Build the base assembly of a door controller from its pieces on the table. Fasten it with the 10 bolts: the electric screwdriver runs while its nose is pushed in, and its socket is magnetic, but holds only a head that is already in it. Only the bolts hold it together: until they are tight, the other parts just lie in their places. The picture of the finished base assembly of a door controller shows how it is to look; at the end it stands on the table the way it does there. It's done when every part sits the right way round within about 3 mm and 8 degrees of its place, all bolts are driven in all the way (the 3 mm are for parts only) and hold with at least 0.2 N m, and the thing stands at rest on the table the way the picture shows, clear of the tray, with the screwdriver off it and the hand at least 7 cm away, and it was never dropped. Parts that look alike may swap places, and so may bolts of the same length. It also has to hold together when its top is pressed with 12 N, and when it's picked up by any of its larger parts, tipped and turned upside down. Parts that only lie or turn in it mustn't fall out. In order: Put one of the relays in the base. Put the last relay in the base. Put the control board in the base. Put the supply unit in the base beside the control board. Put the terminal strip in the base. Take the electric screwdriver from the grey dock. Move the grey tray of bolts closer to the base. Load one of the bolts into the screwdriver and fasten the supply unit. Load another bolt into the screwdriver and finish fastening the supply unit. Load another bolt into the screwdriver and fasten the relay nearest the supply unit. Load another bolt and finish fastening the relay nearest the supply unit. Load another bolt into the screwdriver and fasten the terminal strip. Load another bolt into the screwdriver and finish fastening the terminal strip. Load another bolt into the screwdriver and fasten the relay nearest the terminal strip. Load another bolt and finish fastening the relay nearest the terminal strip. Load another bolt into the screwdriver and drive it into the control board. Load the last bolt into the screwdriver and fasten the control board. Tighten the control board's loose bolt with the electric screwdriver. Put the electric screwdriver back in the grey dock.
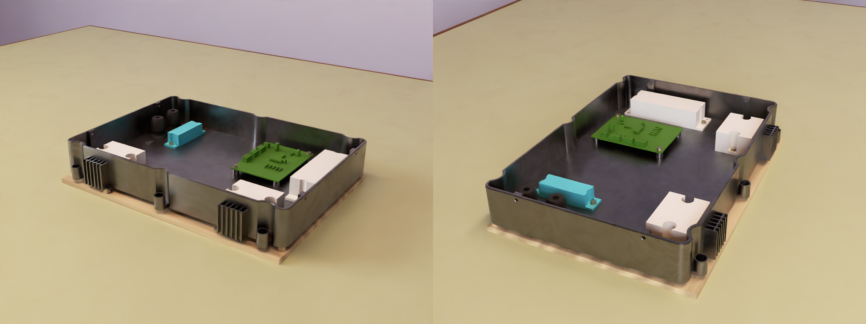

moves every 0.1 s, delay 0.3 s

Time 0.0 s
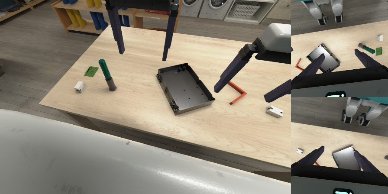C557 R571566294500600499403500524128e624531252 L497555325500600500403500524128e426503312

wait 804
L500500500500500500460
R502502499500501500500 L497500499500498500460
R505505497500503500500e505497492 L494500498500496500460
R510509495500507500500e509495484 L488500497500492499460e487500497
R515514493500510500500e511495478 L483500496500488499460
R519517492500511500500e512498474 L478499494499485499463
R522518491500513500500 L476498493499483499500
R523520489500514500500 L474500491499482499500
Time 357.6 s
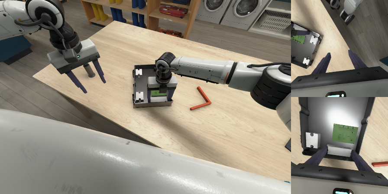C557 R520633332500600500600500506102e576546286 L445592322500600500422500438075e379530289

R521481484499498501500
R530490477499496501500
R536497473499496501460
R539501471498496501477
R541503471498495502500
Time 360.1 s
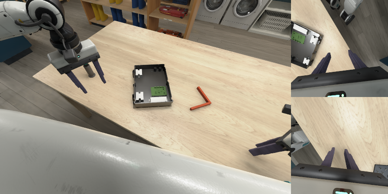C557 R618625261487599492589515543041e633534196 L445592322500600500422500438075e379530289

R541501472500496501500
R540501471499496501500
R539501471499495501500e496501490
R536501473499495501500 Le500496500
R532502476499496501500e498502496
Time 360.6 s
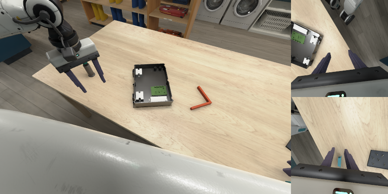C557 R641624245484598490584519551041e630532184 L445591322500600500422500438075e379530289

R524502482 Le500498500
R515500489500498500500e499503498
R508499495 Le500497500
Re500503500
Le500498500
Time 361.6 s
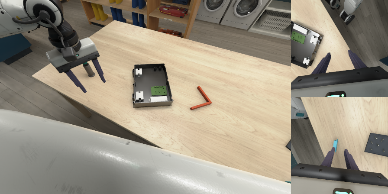C557 R656624234483598489580521556041e629532182 L445590322500600499422500438075e379529289

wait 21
R499502499500500499500
R497505497501500498500
R493511495503500495500
R489516493505500493485
R487519491506500492500
R487520492506500492500
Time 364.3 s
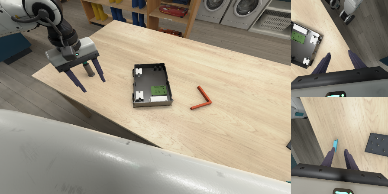C557 R655625233485598490581518556041e628531179 L445590322500600500422500438075e379529289

R490518494505500494500
R493516497503500497500
R497514498501500499500
R499512500
R500508500
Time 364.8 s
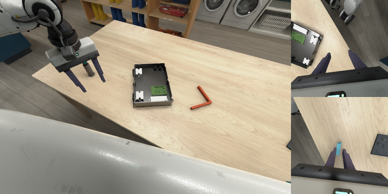C557 R649636229499600499582501557026e623529171 L445590322500600500422500438075e379529289

R500505500
hold
hold
R500500500500500499474
hold
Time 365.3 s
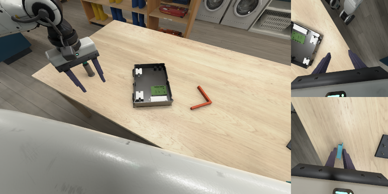C557 R648640229499600500582501557026e624529173 L445590322500600500422500438075e379529289

hold
hold
hold
hold
hold
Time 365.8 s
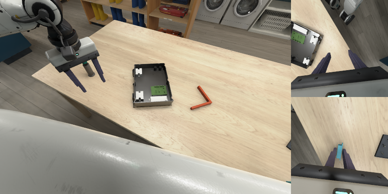C557 R648640229500600500582500558018e624529173 L445590322500600500422500438075e379529289

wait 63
R500496500
R500491501e496502493
R500482501
R500472500
R500467500
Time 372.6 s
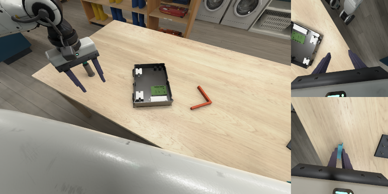C557 R648638229500600500582500557017e624529172 L445590322500600500422500438075e379529289

R499466500
R499472500500500501500
R500482499e495501493
R500491499
R500497500
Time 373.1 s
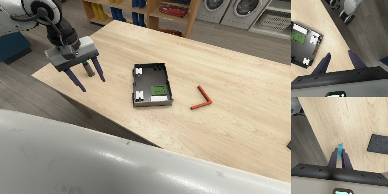C557 R648621229500600500582500557017e619526165 L445590322500600500422500438075e379529289

hold
hold
hold
hold
R500500501 L499500500 B501500504
R499500508500499500500 L495500498500499500500 B505500518
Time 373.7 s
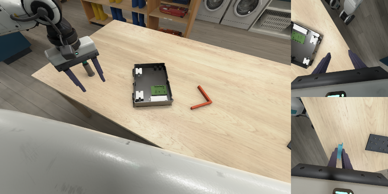C557 R648619229499600500582501558017e619527165 L445590322500600500422500438075e379529289

R498500520500496500500 L486501493500496500500 B509500534
R496500529499495500500 L480501491500495500500 B511500543
R496500524499496499500 L484501492500496500500 B510501539
R499500505500499499500 L496500497 B507501524
R502500483501503500500 L511499505499503500500 B504500503
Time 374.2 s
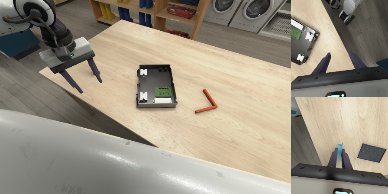C557 R647619236499600500579501561017e622528170 L440590319500600500425500434075e375530283

R505500465501506500500e482496474 L524499511499506500500 B507499483
R505500457501508500500 L531500514500508501500e522495530 B515499465
R503500458500508501500 L530501515500508501500 B522499451
R501501463500507501500e479496477 L526500513500507500500 B527499441
R500501470500506500500 L521500508500506499500 B530499436
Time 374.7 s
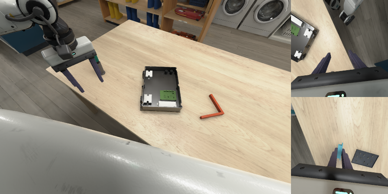C557 R649618227500600500583500556017e617526163 L447589323500600499421500439075e380529291

R499500480 L514500505501504500500 B530499436
R500500492499501500500 L506501503 B527498442
R501500503499500500500 L498500499500499500500 B522498452
R501500515499497500500 L490499495500497499500 B515499466
R500500525500495500500 L481499492501495499500 B507500484
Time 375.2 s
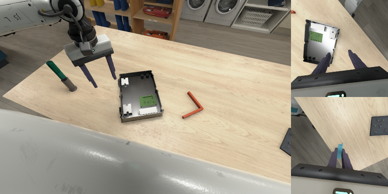C557 R649619213500600500587500549017e609524154 L457590327499600499415499447075e388528299

R499499532500494500500e518507518 L475500490501494500500
R498499531500494500500 L477500490500494500500
R499500521500496500500 L486500493500496500500
R500500510 L494500497
R500500503
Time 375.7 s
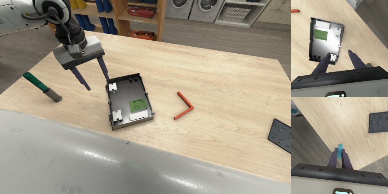C557 R649619226499600500583501556017e617527163 L447590323500600500421500439075e380529291

L499500500
hold
hold
hold
hold
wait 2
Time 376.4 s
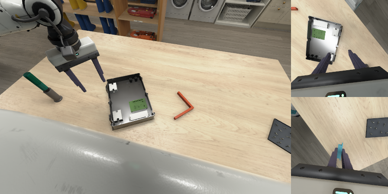C557 R648619229499600500582501557017e619527165 L445590322500600500421500438075e379529289

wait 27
R498500501 L502500500500499500507
R494499504500501502500 L507499499500498499500
R488497510499502504500 L515498497500495497500
R479495517499503506500 L526496495500491495500
R470494522498504508500 L535494494499488494500
R463492527498504510500 L543494493499486492500
R458490530498505511500 L548494493499485491500
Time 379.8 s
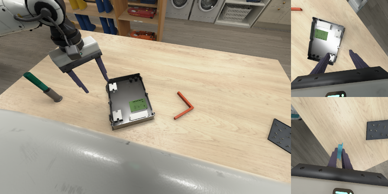C557 R643618233494600499584506555017e621527167 L452589321504600500427503432082e381529292

R456490530498506511500e512508521 L549493493499484491500e520495519
R456490531498505512500 L549493492498484491500
R456490532498505512500 L549493491498484491500
R457490531498505512500 L548493492497484490500
R458490530498505511500 L546493492497485490500
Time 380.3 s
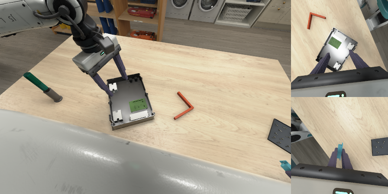C557 R620613249474597496585525546017e628530179 L478586317519598501450510414082e392527302

R458490529497505511500 L546493492496485490500e523497514
R457490529497505512500e508506531 L546493492495484490500
R457490530497505512500 L547493493495485490500e527499513
R457489530497505511500e505508533 L549492494495485491500
R456488531497505511500 L548491494495486491500e530498511
